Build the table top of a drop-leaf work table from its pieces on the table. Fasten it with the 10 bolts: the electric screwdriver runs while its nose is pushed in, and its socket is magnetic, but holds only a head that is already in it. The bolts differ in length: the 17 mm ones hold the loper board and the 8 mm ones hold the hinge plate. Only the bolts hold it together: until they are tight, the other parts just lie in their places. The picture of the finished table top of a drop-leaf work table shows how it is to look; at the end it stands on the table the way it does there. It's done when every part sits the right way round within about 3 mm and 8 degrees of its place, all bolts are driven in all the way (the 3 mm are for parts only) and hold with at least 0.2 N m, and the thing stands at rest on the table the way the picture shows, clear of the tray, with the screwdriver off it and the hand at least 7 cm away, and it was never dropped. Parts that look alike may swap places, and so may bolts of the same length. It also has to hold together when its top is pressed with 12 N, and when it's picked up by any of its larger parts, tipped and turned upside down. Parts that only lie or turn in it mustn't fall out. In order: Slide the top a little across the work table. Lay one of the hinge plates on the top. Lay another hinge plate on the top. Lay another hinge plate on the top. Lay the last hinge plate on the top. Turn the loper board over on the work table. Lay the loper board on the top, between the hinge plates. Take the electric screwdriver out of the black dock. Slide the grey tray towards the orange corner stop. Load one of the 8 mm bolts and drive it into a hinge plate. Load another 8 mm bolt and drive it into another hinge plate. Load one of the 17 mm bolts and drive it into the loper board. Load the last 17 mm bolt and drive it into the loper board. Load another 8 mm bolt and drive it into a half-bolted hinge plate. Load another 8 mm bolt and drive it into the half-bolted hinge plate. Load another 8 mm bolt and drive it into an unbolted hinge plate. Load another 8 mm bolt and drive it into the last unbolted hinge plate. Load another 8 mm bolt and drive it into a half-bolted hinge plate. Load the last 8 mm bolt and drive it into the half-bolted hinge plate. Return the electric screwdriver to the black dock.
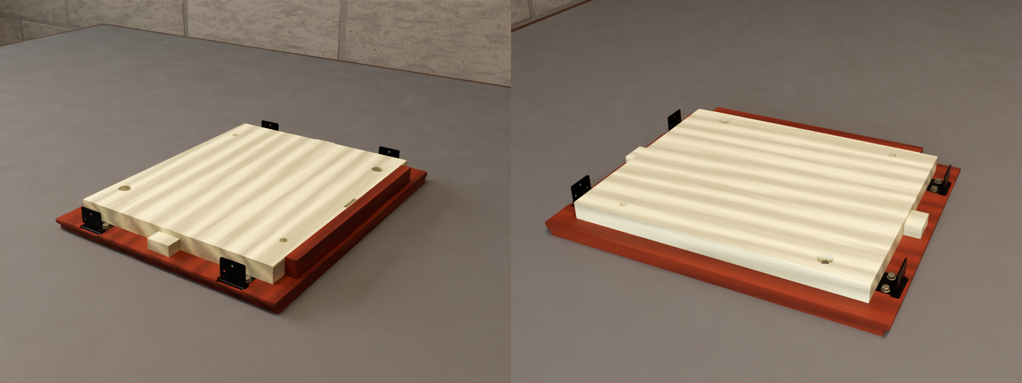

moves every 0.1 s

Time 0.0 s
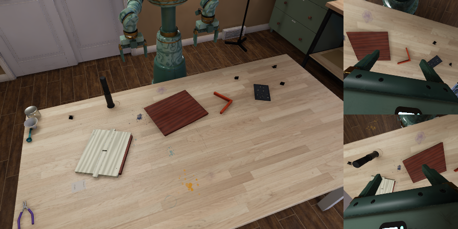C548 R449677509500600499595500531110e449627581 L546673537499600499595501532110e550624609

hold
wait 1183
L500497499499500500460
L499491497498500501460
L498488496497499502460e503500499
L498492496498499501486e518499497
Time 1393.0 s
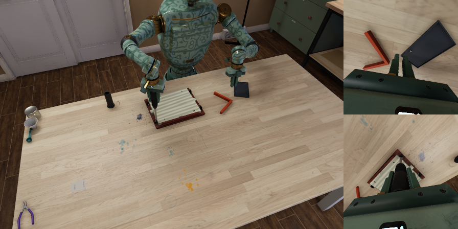C548 R476710461501600501402500520033e442665525 L597743526500598483593506535011e635714590

L509502502505467504500
L509501502504467503500
L508502502504467503500e504490498
L508503502504467503500
L509502502504467503500
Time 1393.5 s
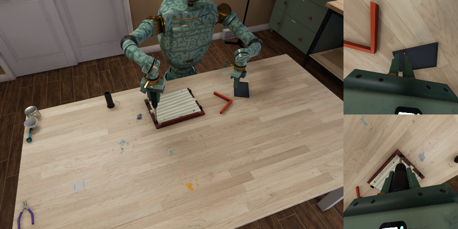C548 R476710461501600501402500520033e442665525 L601745527502600492555506583011e638708589

L509502502504467502500e504492500
L508502502503468502500
L506502502503472502500
L505500501502481501500
L503500501501489501500
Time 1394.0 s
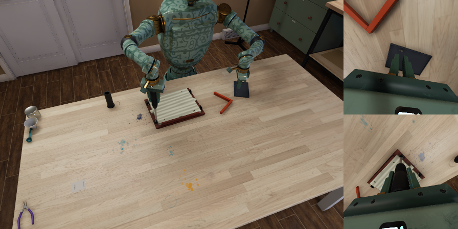C548 R476710461501600501402500520033e442665525 L605746528501600499506501600011e640704589

hold
hold
hold
hold
hold
hold
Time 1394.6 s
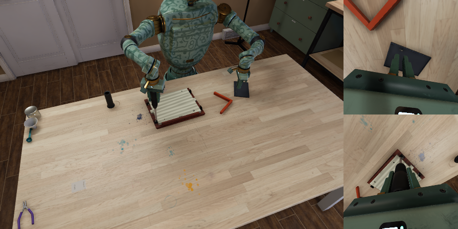C548 R476710461501600501402500520033e442665525 L605746528500600499502501600011e640704589

hold
hold
hold
hold
hold
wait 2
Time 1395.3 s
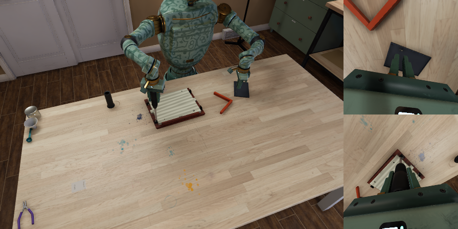C548 R476710461501600501402500520033e442665525 L605746528500600499502501600011e640704589

hold
hold
hold
hold
hold
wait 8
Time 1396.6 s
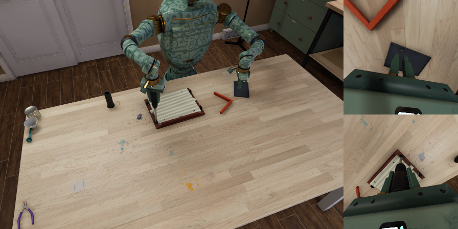C548 R476710461501600501402500520033e442665525 L605746528500600499502501600011e640704589

hold
hold
hold
hold
hold
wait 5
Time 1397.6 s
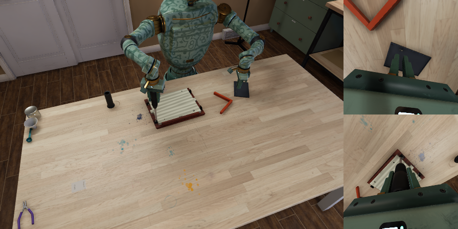C548 R476710461501600501402500520033e442665525 L605746528500600499502501600011e640704589

hold
hold
hold
hold
hold
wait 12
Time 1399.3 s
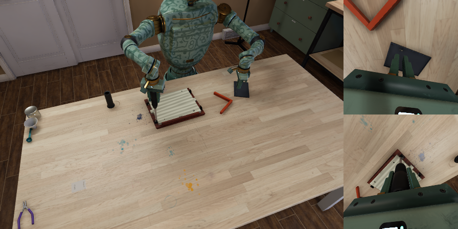C548 R476710461501600501402500520033e442665525 L605746528500600499502501600011e640704589

hold
hold
hold
hold
hold
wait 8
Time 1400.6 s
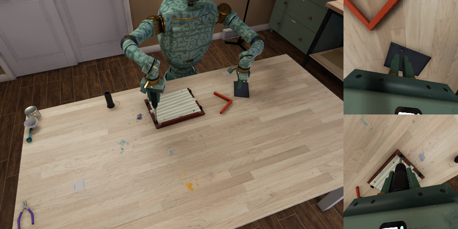C548 R476710461501600501402500520033e442665525 L605746528500600499502501600011e640704589

hold
hold
hold
hold
hold
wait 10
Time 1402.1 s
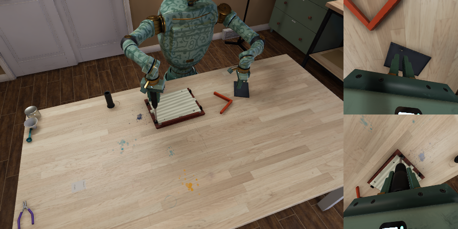C548 R476710461501600501402500520033e442665525 L605746528500600499502501600011e640704589

hold
hold
hold
hold
hold
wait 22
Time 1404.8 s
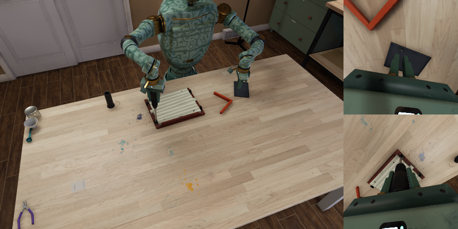C548 R476710461501600501402500520033e442665525 L605746528500600499502501600011e640704589

hold
hold
hold
hold
hold
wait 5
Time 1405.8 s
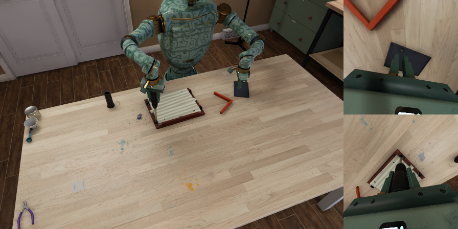C548 R476710461501600501402500520033e442665525 L605746528500600499502501600011e640704589

hold
hold
hold
hold
hold
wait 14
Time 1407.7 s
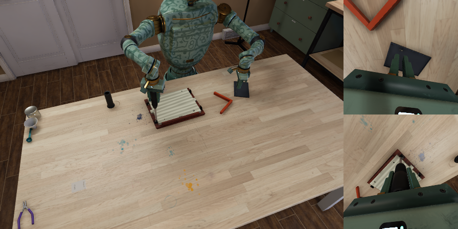C548 R476710461501600501402500520033e442665525 L605746528500600499502501600011e640704589

hold
hold
hold
hold
hold
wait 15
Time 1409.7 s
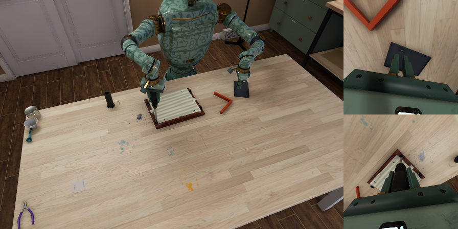C548 R476710461501600501402500520033e442665525 L605746528500600499502501600011e640704589

hold
hold
hold
hold
hold
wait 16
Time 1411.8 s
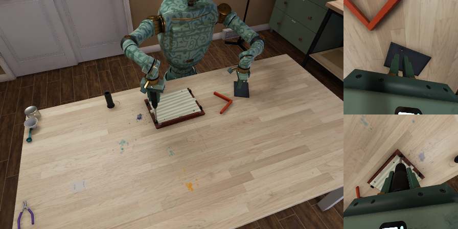C548 R476710461501600501402500520033e442665525 L605746528500600499502501600011e640704589

hold
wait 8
R500499501 L500501501500499500505
R500502501 L500505501
R500505500 L500510501500498500500
R500508500 L500514501500496500500
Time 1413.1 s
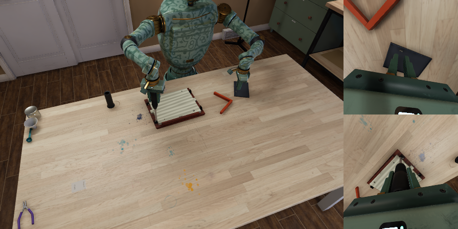C548 R476711461501600501402500520033e442665525 L605748528500600499501501600016e640705590

R500510501 L501517500500496499500e496513503
R500509501 L501515501500497499500
R499506500 L500512501
R500502501 L500508501499499500500
R500501501 L499505501
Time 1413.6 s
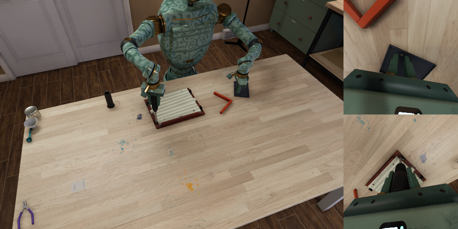C548 R476716461501600501402500520033e441668524 L605756528501600499496501600016e639710591

R500500501 L500502500
L500502500
R500499500
L500501501
R500499501
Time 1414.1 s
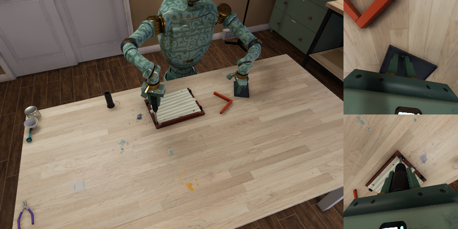C548 R477717461501600501402500520033e441669524 L605757528501600499496501600016e638711591

R500499502 L500500501500500500484
R499499502
hold
hold
R500499500
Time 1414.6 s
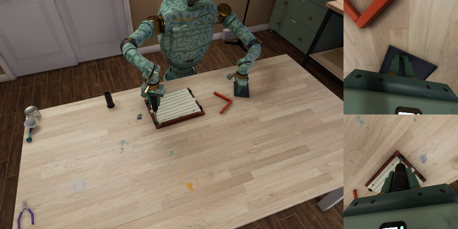C548 R476717461501600501402501520033e441669524 L605757528501600499496501600010e638711591

R500500500
hold
hold
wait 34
R501500501
R501502501
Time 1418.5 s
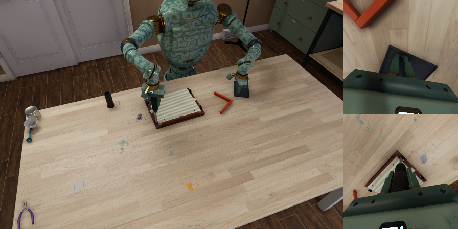C548 R476718461501600501402500520033e441669524 L605757528501600499496501600010e638711591

R500504501
R500505500
hold
R501503501
R500503502
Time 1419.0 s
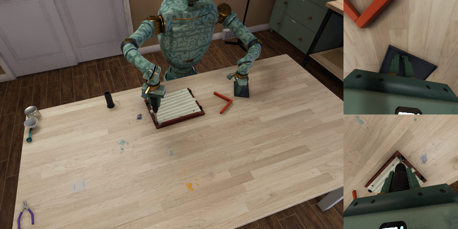C548 R477718461500600500402500520033e441669524 L605757528501600499496501600010e638711591

hold
R499504501
R499504500
hold
hold
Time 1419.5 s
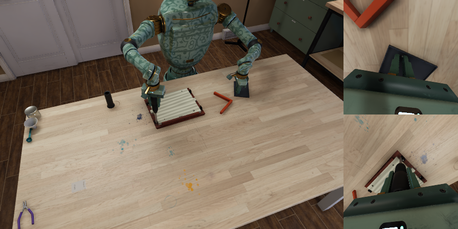C548 R476718461501600501402500520033e441670524 L605757528501600499496501600010e638711591

R500503501
hold
hold
hold
hold
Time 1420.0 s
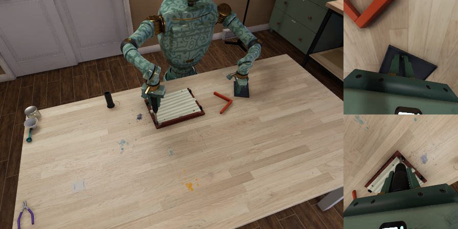C548 R477719461500600500402500520033e441670524 L605757528501600499496501600010e638711591

hold
hold
R500504501
hold
hold
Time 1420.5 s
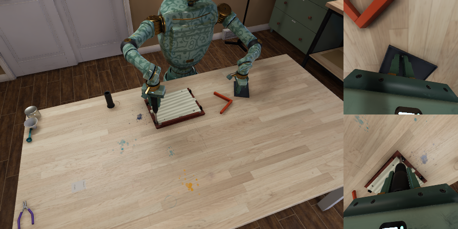C548 R477719461500600500402500520033e441670524 L605757528501600499496501600010e638711591

hold
hold
R500504500
hold
hold
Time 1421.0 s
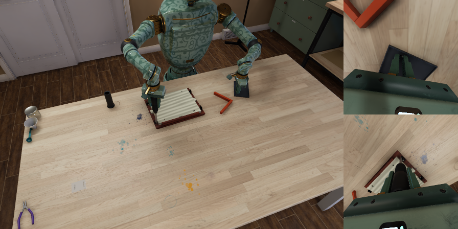C548 R477719461500600501402500520033e441670524 L605757528501600499496501600010e638711591

L500499500
L501499500
R500504501 L503499499
L505499499
L505499499
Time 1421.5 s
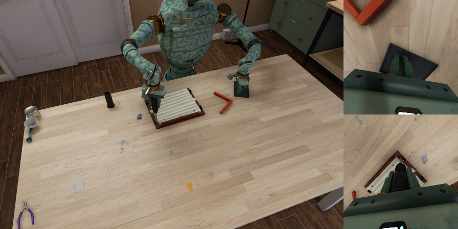C548 R477719461500600500402500520033e441670524 L607757528501600499496501600010e639710591

L503499500500500500515
L501500500500500500506
hold
L500500500
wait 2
R500504501
hold
L500498500
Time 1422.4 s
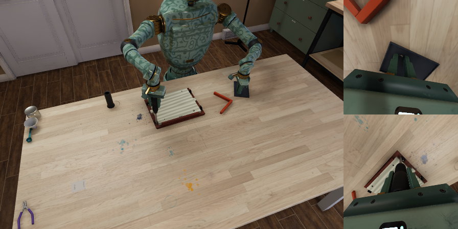C548 R477719461500600500402500520033e441670524 L607757528501600499496501600016e639710592

L500496500
L500493500
L500489500
L500487500
L500489500
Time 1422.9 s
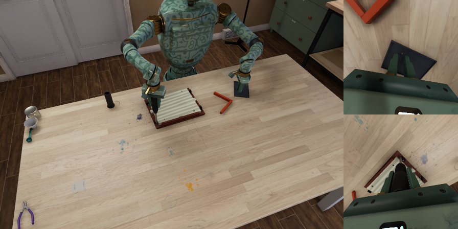C548 R477719461500600500402500520033e441670524 L607752528501600499496501600016e640708591

L500493500
R499504500
hold
hold
R500504501
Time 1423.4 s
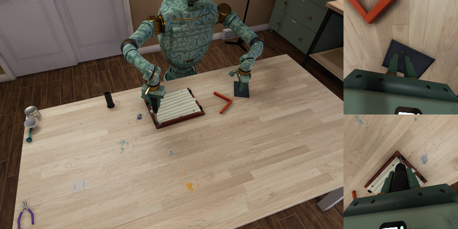C548 R477719461501600500402500520033e441670524 L608751528501600499496501600016e640706591

hold
hold
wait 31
L500499500500500500495
R500503500 L499499500500503500500
R500501500 L499499500500508500500
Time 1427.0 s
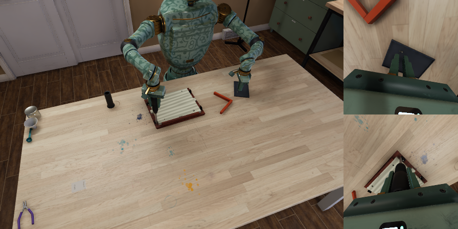C548 R477719461500600500402500520033e441670524 L607751528501600499497501600011e640706590

R500496501 L499498499500517500500e496504499
R500490501 L499497499500525500500
R500483501 L499496498500530500500
R500475501 L499496499500533500500
R500477501 L499496499500534500500e495505497
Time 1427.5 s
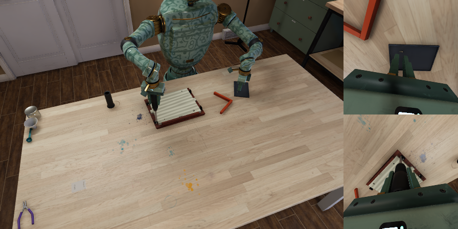C548 R477713461501600501402501520033e442666524 L607749527500600499542501591011e639708590

R500484501 L498496499500533500500
R500491501 L498497499500532500500
R500495501 L499496499500532500500e494505498
L499496499500532500500
L499496498500531500500
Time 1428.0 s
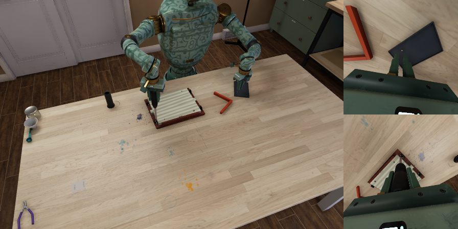C548 R477709461501600501402500520033e442664525 L607747525499600499587501550011e636710589

L499497499500530499500
L498497499500529500500
L498497499500523500500
L499498500500515500500e501497499
L500498500500508500500
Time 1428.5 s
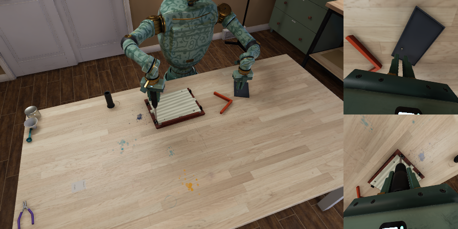C548 R477709461501600501402500520033e442664525 L606746524499600500600501507011e635710587

L501499501500503500500
hold
hold
hold
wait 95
L500501500499500500497
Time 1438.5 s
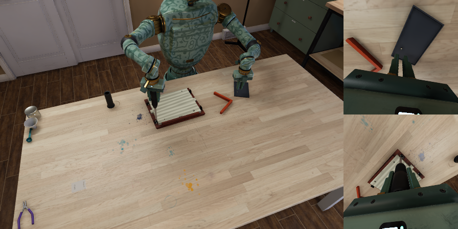C548 R477709461501600501402500520033e442664525 L607746524499600499600501504011e635710587

L499505500499500500506
L499510501500501500500
L499515501
L500517500500501500500
L500514501
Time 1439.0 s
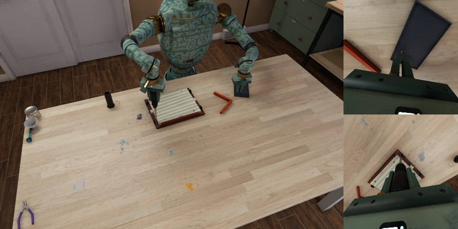C548 R477709461501600501402500520033e442664525 L606753524499600500600501503007e633714589

L500510501
L499507501
L499505500
L500503501
L500501501
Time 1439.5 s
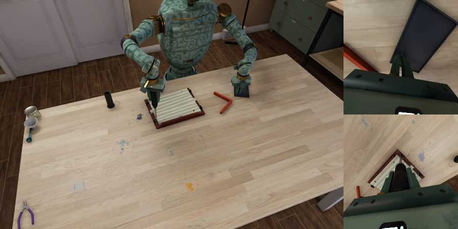C548 R477709461501600501402500520033e442664525 L606756524499600499600501503007e632717590

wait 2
L500500501500500500503
L500500501500500500503
hold
L500499501500500500497
L500499503
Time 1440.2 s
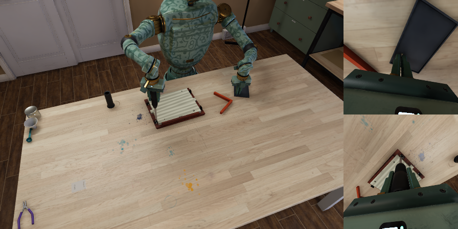C548 R477709461501600501402500520033e442664525 L606757524499600500600501503005e632717590

hold
L500500503
hold
L500501500
hold
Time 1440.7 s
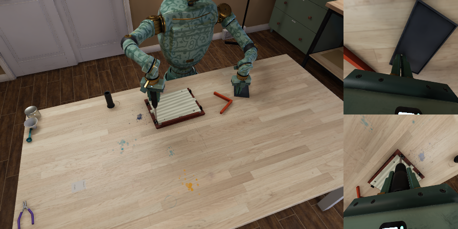C548 R477709461501600501402500520033e442664525 L606757525499600500600501503005e632717590

hold
hold
L500500501499500500495
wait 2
L500500500
hold
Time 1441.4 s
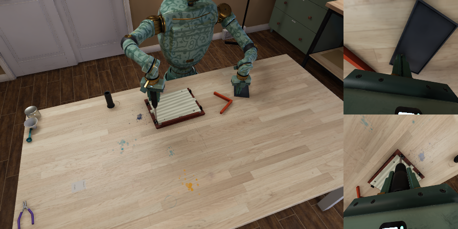C548 R476709461501600501402500520033e442664525 L606757525499600499600501503002e632717591

hold
hold
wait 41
L500497501
L499493500e499499498
L497488500501498502500
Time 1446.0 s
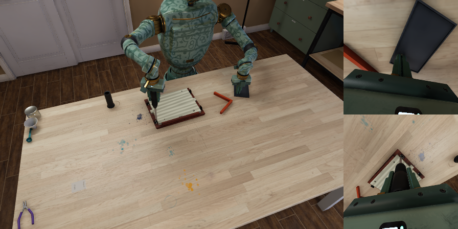C548 R477709461501600501402500520033e442664525 L606755525499600499600501503002e632717590

L493485500501495506500
L487485500502490512500
L480488499504485518500
L476489498505482521500
L474490497506480522500
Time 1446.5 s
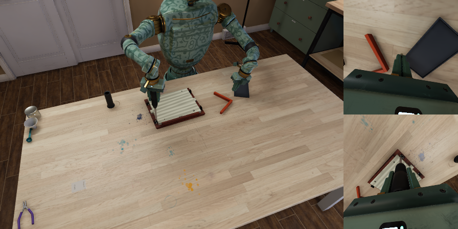C548 R477709461501600501402500520033e442664525 L597749524471596502592527528002e633714589

L473490497508479522500
L474490497509479522500e495509502
L475489497510479521500
L475489497511479521500
L476489497512480520500
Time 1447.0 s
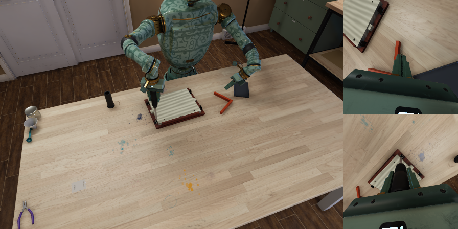C548 R477709461501600501402500520033e442664525 L582743522436577500558548566002e631718590

L476489497513480520500
L477488496514480520500
L478488496514480520500e492516509
L478488496515480519500
L478489496516480519500
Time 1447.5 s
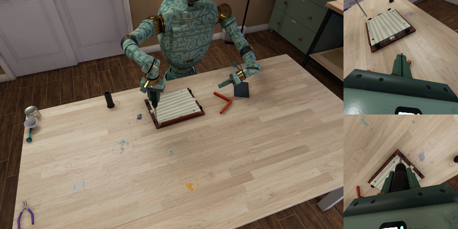C548 R477709461501600501402500520033e442664525 L570737520415551489512539592002e628725594

L478489495517480519500
L480489495517481519500
L481490495516482518500
L483491496516483516500
L488493497512487512500e490513510
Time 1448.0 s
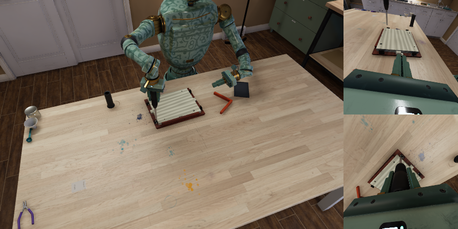C548 R477709461501600501402500520033e442664525 L560732517409529472472506596002e624733600

L492495498507492508500
L495497500503496504500
hold
L500500501500500500500
hold
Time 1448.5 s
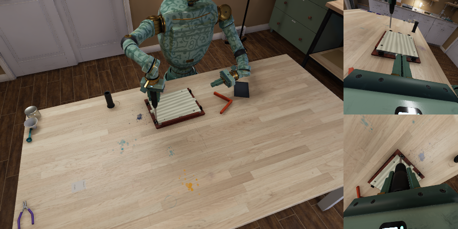C548 R477709461501600501402500520033e442664525 L558731516409525468467500594002e622735602

hold
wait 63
R503496502500501500500
R506493505
R515487511500502500500
R524482518500503500500
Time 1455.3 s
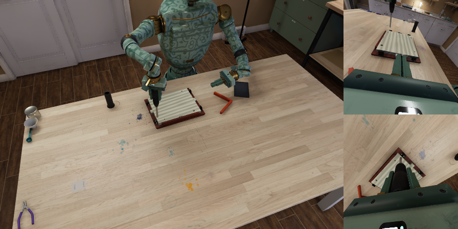C548 R480706463501600501402500522033e442663525 L558731516409525468467500594002e622735602

R533479522500504500500
R537477524500504500500
R537477525500504500500
R538477526500504500500
R538478526500505500500
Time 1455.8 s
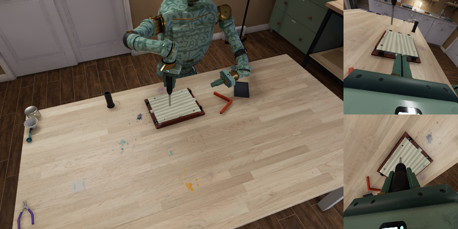C548 R498695475500600500404500529033e447658524 L558731516409525468467500594002e621735602

R538478526500505500500
R538478526500504499500
R538478526500504499500
R538478525500504500500
R538478524500504500500
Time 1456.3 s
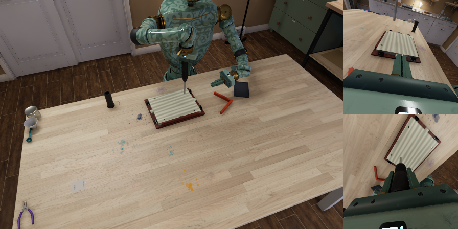C548 R519684489500600500407501537033e458651523 L558731516409525468467500594002e621735602

R538481525500504500500
R539486527500504500500
R540493528500504500500
R541498529500503499500
R540501529500503499500
